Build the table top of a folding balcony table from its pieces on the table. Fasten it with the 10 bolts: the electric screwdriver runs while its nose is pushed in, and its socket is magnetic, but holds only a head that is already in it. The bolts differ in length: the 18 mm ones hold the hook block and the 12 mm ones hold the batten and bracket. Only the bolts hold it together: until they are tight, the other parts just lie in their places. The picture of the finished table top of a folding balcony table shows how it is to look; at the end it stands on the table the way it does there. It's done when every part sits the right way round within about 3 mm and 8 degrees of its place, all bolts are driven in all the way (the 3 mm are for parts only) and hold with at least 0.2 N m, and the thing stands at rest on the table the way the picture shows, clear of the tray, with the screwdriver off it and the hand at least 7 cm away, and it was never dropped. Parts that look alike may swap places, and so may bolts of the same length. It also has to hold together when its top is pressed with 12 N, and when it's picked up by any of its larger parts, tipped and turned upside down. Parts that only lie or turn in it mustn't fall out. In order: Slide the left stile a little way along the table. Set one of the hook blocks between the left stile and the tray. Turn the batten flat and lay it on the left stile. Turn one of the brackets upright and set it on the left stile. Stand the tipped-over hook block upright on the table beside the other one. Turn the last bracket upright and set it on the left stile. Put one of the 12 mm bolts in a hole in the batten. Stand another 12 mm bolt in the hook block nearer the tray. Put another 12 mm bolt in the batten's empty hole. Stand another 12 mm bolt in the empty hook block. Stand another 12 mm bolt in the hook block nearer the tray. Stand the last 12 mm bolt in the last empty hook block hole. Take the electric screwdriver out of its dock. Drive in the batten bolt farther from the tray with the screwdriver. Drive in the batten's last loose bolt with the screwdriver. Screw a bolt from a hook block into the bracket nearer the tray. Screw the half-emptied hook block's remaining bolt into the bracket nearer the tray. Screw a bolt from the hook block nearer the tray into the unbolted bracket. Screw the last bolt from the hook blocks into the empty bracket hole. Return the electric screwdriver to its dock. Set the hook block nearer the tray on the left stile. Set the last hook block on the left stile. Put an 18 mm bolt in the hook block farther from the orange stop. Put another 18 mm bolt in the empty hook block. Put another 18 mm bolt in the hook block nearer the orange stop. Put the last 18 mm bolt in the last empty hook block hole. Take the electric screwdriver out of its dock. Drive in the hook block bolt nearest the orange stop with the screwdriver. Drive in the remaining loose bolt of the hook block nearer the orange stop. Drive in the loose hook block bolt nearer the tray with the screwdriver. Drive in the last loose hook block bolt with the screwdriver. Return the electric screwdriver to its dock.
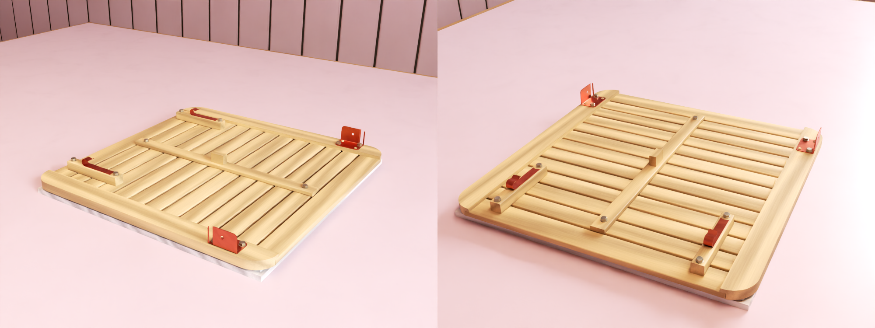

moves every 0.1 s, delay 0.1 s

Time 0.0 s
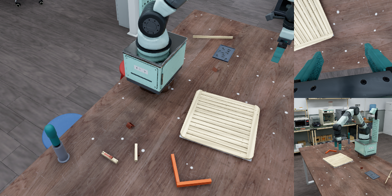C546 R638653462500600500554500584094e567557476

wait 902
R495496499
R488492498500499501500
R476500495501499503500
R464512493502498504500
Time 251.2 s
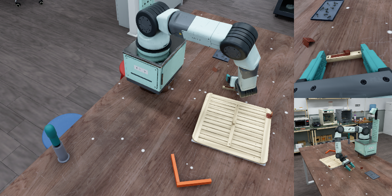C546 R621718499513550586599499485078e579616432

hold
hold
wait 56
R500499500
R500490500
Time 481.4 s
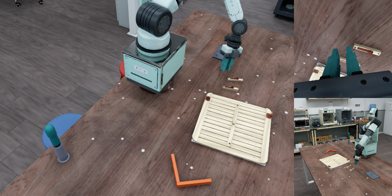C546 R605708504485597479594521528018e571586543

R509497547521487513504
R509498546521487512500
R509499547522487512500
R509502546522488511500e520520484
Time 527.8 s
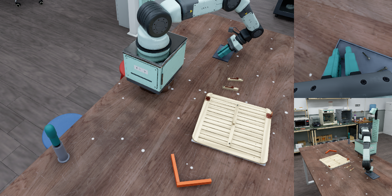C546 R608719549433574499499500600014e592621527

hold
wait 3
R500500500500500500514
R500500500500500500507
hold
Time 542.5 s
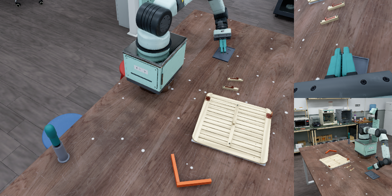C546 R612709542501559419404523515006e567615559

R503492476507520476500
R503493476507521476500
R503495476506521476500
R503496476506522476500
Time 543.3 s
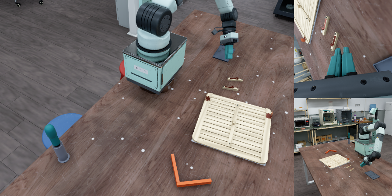C546 R614705520501573431468565569006e565597555

R503498476507525479500
R502498476507525480500
R502499475506525480500
R503500476506526481500
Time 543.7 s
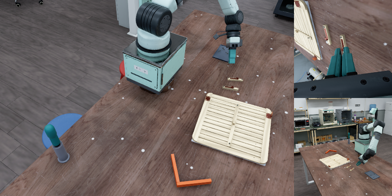C546 R615704509500579439517561578006e566593552

R503501476507527482500
R503501475507527482500
R503502476506527483500
R503503476506528484500
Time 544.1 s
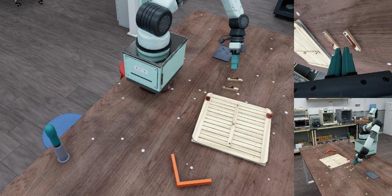C546 R616705499499585447562542566006e569590548

R502505477506527485500
R502505476506528485500
R503506477506528486500
R503508477505527487500
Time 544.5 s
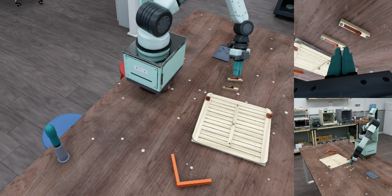C546 R617707488498589455591520536006e574590541

R502511482505523490500
R501514485504519492500
R501516491502511495500
R500516497501505498500
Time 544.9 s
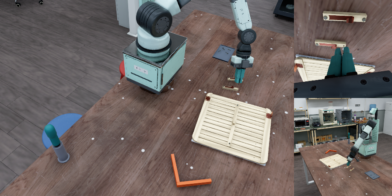C546 R618712481498592461600504505006e580591533

R500510499
hold
hold
hold
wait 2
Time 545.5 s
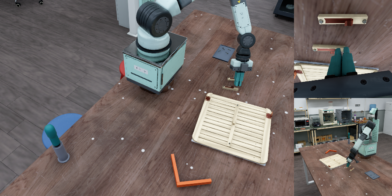C546 R618715481498592462600504502006e583594532

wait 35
R501501500
R502503500
R501504500
R500504501
R500505501
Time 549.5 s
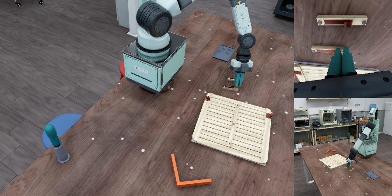C546 R618717480498592462600504503006e583595532

R500506500
R500505499
R500504500
hold
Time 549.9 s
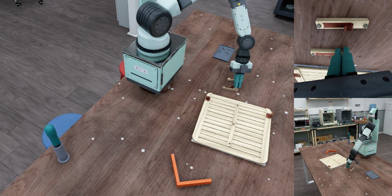C546 R618719481498592462600504503006e584597532

hold
hold
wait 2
R500500500500500499508
hold
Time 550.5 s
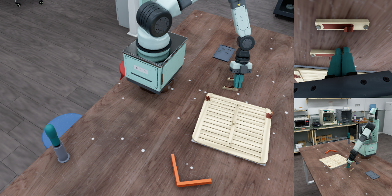C546 R618719481498592462600503503006e584597532

R500500500500500500500
hold
hold
hold
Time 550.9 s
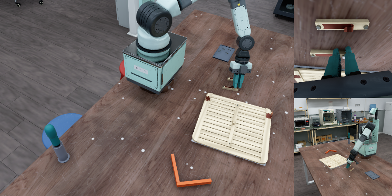C546 R618719481498592462600503503014e584597532

hold
hold
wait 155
R500499500
R500491500
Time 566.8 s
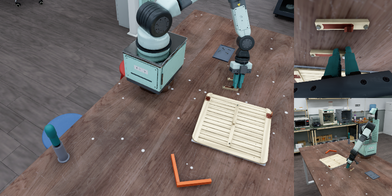C546 R618719481498592462600503503014e584597532

R500480499
R497468492
R493460483501500500500
R488460472502500500500
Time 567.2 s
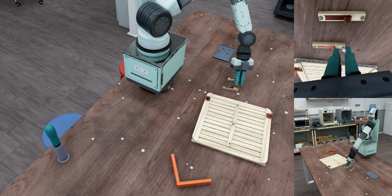C546 R617711479498592462600503503014e581590531

R484465464502501500505
R481469458502501500500
R479473456502501500504
R477478457502500500500
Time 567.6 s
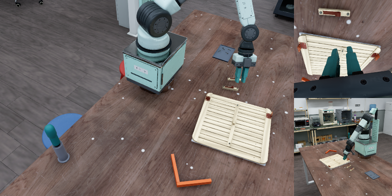C546 R611695465499594465600502502019e577574518

R473480456503500500504
R471482457503501500500
R469483456502501500503
R468485457502500500500
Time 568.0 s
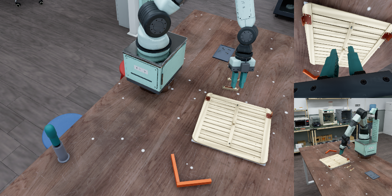C546 R600686446499595469600502501024e573562500

R467485459502501500503
R465486459502501500500
R463487461502501500503
R461488463503500500500
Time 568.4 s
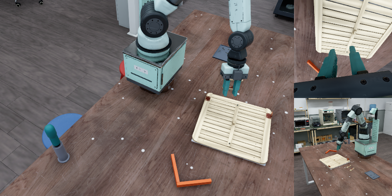C546 R585680428499596472600501501030e564554482

R459488463503500500503
R458489465502501500500
R457490466502501500503
R457490469502501500500
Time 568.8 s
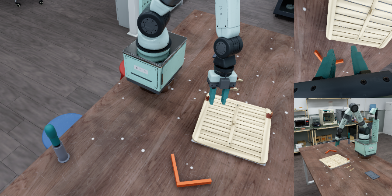C546 R567674412499597476600501500036e551549467

R457490470502501500503
R453491470502500500500
R453493472502500500503
R451493473502501501500
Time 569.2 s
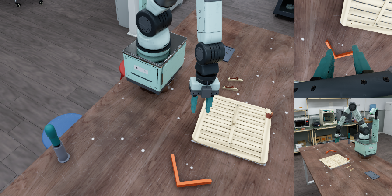C546 R547670399500598479600500500042e537546456

R450493475503501501500
R449492477503501500500
R450492479502501500505
R448493480502500500500
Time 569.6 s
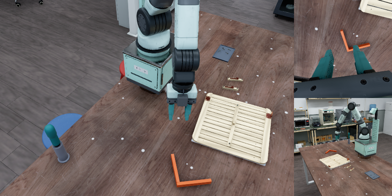C546 R526667388499599483600501499045e525546449

R449495482502500500503
R447495483502501500500
R448494486502501500503
R447494488502501500500
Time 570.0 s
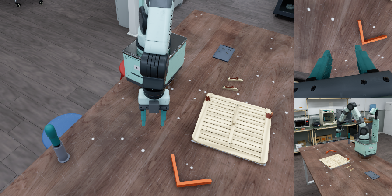C546 R503664380500599487600500498053e514547444

R447494490502501500503
R446495491502500500500
R444496493503500500500e480510486
R447496495503501501500
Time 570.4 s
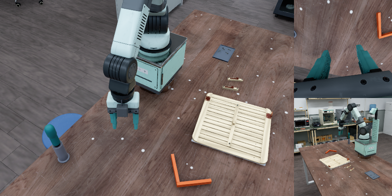C546 R479662376500600490600500497059e503550439

R446496497502501501500
R444497499502501500500
R445498501502500500500
R446498503502500500500
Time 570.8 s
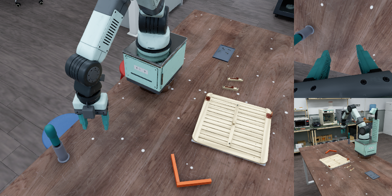C546 R455660375500600494600500496059e494555433

R446498506502501500500
R445500508502501500500
R447502509502500500500
R454504509502500500500
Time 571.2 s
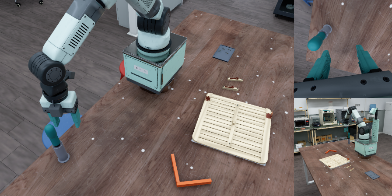C546 R432659377500600497600500496059e481562430

R461507509502501501500
R475512506
R489516502
R497512501
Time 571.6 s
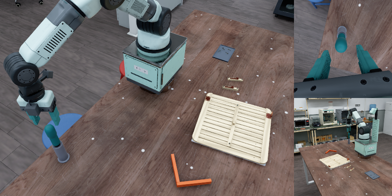C546 R415663381500600500600500495059e471569429

hold
hold
hold
hold
hold
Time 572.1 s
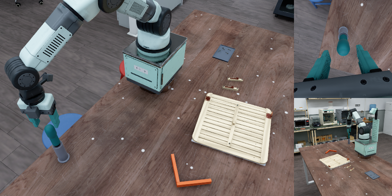C546 R415666381500600500600500495059e470570428

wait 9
R500501500500500500489
R500505498
R500510497
R500516498
R500522499
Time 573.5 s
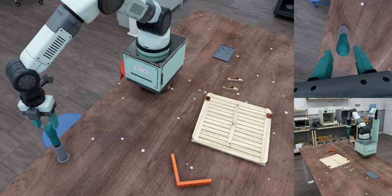C546 R415668380500600500600500495048e470571427

R500525500
R500524500
R500519500
R500516500
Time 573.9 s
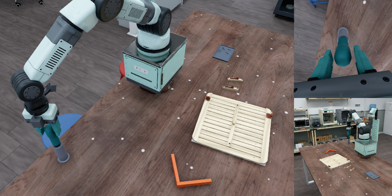C546 R415678380500600500600500495048e468576424

R500512500
R500509500500500500460
R500505500500500500460
R500502500500500500460
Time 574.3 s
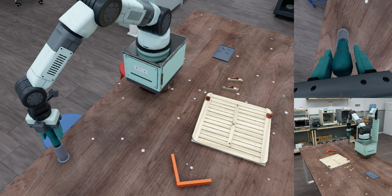C546 R415683380500600500600500495048e467579423

R500500500500500500461
hold
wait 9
Re496499503
hold
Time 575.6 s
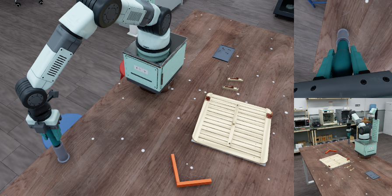C546 R415684380500600500600500495034e467579423

hold
hold
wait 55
R500494500
R500484500
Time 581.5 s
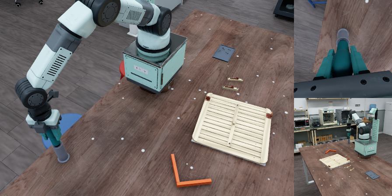C546 R415684380500600500600500495034e466578424

R500469500
R500456500
R501449500
R503447500
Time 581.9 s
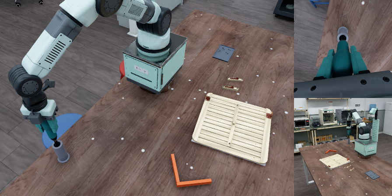C546 R415669380500600500600500495034e468572427

R514453501
R533467503
R548483505
R552490505
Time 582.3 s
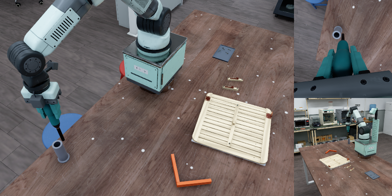C546 R425652381499600500600501495034e476562433

R554493505
R554496504
R556497504
R555498505
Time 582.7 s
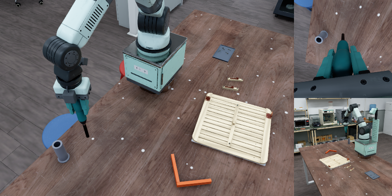C546 R449650383499600500600501495034e490552439

R554500505
R555502504
R555502504
R555502505
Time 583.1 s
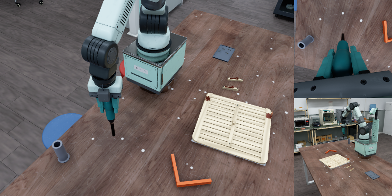C546 R473651385499600500600501495034e501547445

R554503504
R555504503
R553504503
R553504505
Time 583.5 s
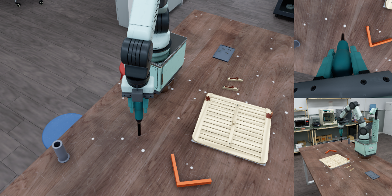C546 R496652386499600500600501495034e510544449

R554504505
R555505505
R555506505
R555507505
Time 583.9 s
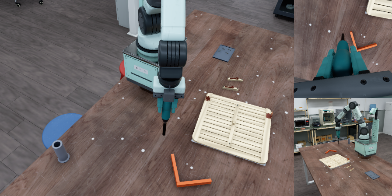C546 R520655388499600500600501495034e518544451

R555508504
R555508504
R552508504
R552509504
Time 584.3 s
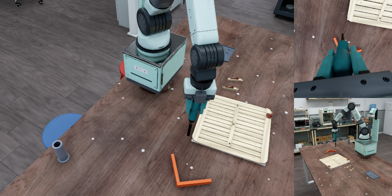C546 R544659390499600500600501495034e527546450

R552510504
R553512505
R551514504
R551515504
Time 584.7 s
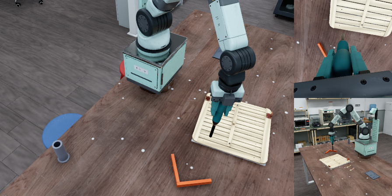C546 R567664391499600500600501495034e539551447

R545517504
R537519504
R525519503
R513518501
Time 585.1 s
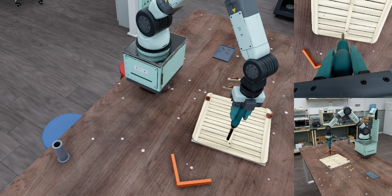C546 R585672393499600500600501495034e550559444

R504513500
R501505500
R500500500
hold
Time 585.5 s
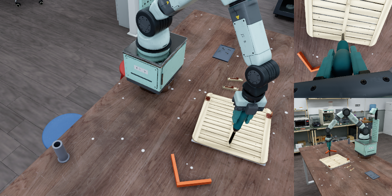C546 R587677393499600500600501495034e554562442

R500499500
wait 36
R500500500
R501501500
R501503500
R501503500
R501503500
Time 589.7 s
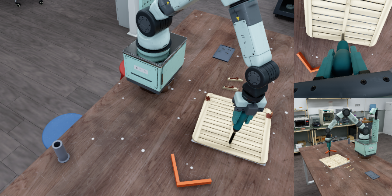C546 R587678393499600500600501495034e554563442

R500502500
R500501500
hold
R500500500
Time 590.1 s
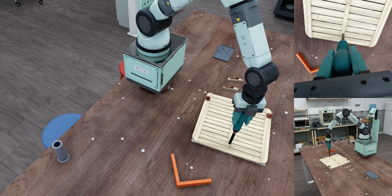C546 R587679393499600500600501495034e555563442

hold
hold
hold
R500499500
